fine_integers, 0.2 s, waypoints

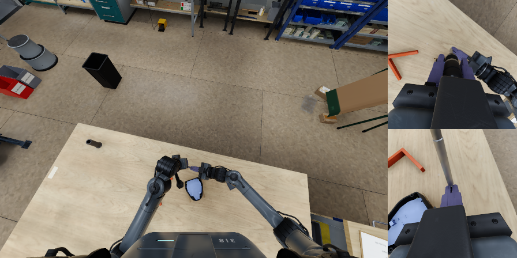R 283 6 74, 22 77 -60, 97 -25 3, 2. L 297 61 239, 16 -21 -96, 11 -97 23, 34. Base. Head 0 69. Camera 216 0 970, 36 0 -93, 0 -100 0
28267,643,7448,-19003,-14930,-9763,186,29690,6098,23892,29081,1928,2240,3382,0,0,0,7,12000

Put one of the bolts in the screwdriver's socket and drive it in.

28330,627,7550,-18991,-14921,-9785,0,29696,6037,23882,28916,-679,2559,0,1,-23,0,115,12000
